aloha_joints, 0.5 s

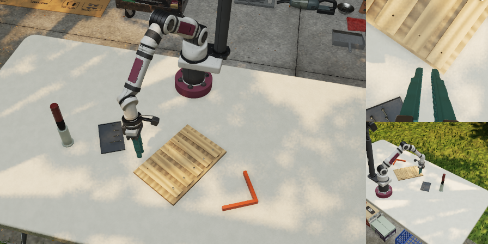R joints 18 44 92 5 46 43, 460 -106 69, 15 15 -98, 99 5 16, 14. Camera 1215 227 1241, -62 -14 -77, -23 97 1
[0.322, 0.761, 1.610, 0.087, 0.802, 0.756, 0.18]

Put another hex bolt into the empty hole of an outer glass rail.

[0.301, 0.681, 1.838, -0.442, 0.505, 1.158, 0.18]
